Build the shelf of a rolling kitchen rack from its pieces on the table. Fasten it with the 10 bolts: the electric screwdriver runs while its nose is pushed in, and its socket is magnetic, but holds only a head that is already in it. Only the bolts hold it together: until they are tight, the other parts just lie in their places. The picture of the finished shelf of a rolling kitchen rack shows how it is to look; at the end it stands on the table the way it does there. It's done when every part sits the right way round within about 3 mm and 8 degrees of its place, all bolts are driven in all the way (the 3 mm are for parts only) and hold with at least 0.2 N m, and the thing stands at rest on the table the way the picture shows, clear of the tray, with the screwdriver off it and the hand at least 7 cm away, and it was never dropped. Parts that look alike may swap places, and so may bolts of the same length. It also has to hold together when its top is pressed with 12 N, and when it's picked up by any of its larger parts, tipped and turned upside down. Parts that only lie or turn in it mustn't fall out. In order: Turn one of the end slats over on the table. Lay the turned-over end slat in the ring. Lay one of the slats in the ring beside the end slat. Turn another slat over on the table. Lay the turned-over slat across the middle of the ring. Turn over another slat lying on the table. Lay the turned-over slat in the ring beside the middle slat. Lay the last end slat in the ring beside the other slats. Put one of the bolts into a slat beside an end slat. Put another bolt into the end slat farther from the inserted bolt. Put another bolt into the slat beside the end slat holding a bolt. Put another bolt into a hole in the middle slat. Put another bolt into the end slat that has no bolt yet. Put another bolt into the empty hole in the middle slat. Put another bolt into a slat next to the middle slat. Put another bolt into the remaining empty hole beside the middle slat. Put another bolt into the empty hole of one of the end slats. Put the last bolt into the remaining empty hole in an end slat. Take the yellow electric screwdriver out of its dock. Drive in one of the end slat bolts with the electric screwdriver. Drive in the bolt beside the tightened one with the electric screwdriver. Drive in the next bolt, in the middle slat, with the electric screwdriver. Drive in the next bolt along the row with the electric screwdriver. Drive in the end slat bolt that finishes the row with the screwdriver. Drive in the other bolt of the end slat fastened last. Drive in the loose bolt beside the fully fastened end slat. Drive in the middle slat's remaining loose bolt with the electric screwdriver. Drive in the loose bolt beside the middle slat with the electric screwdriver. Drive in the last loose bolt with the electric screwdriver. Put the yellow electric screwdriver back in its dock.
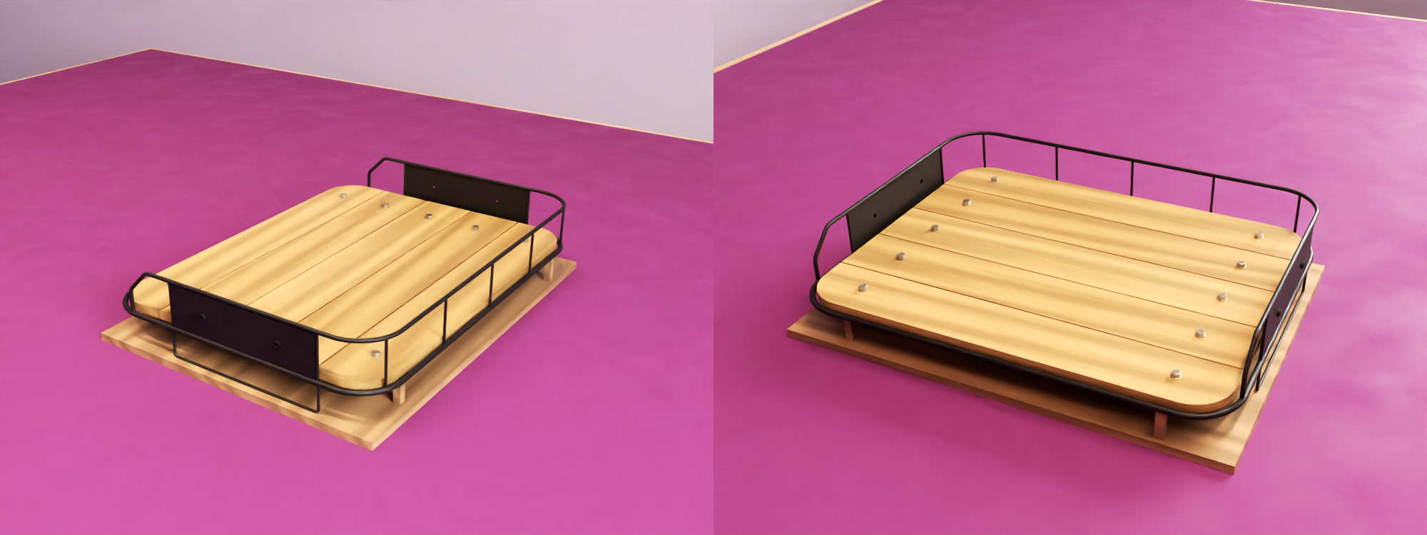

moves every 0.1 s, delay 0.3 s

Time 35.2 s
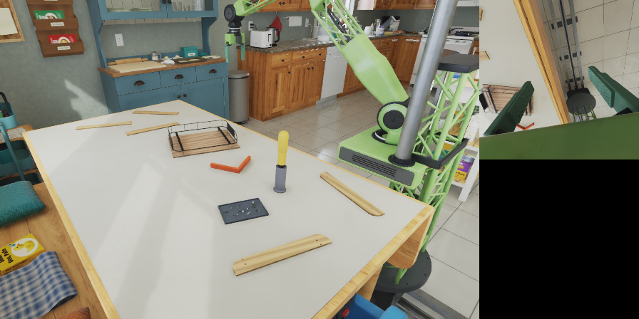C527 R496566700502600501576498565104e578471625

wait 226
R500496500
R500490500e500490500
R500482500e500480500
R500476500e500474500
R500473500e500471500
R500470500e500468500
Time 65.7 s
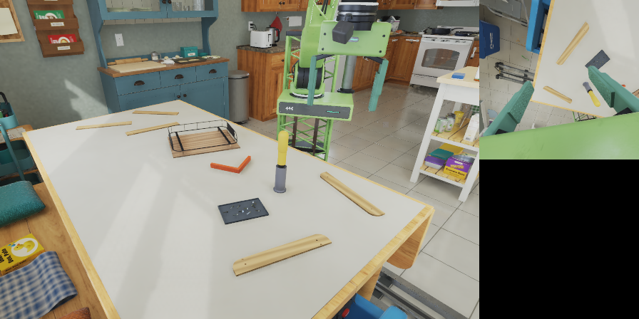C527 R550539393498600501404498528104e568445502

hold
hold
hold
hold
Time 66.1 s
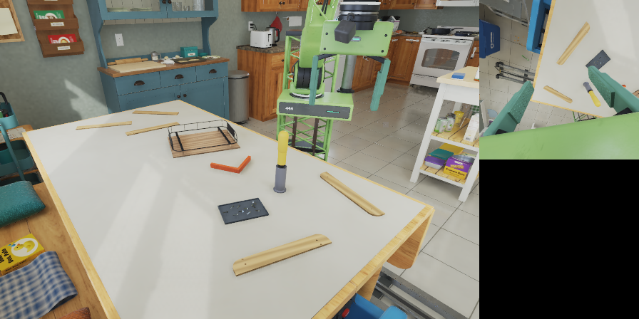C527 R550539393498600501404498528104e568445502

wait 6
R499502500500499500500
R497506500500496500500
R494511500500492500500
R490517500500487500500
R487521500500484500500
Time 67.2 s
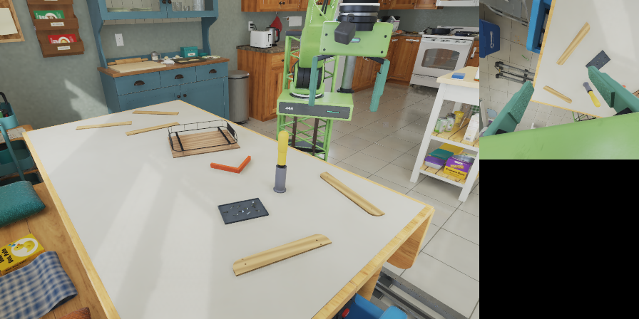C527 R550540393498600501404498527104e568445502

R487524500500483500500
R488524500500483500500
R487523500500482500500
R485523500500482500492
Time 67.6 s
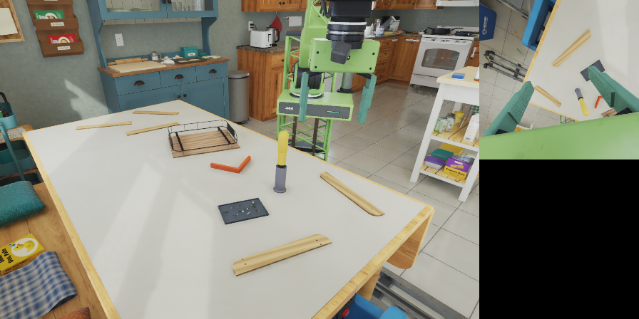C527 R545548392498600501400498507104e565447500

R486524500500483500500
R487524501500483500490
R487524501500482500500
R487523500500482500500
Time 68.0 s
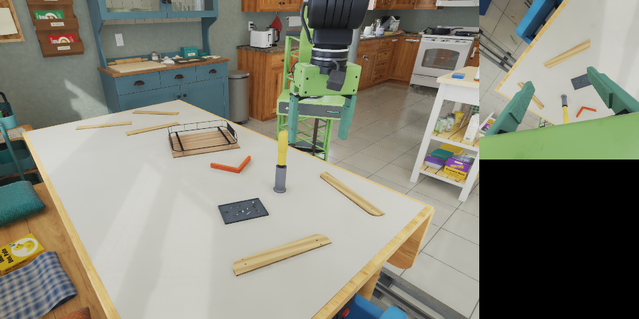C527 R539558392498600501402498480095e561451497

R486524499500483500500
R486524499499483500500
R486524500499482500500
R487524500500482500500
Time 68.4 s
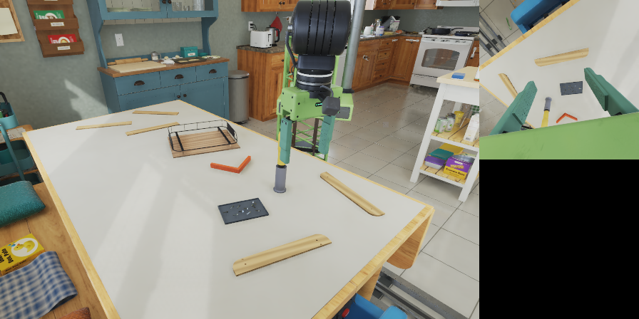C527 R533570392498600501413499451090e557456493

R487524500500483500500
R486524500500483501500
R485524500500482501500
R486523500500482500500
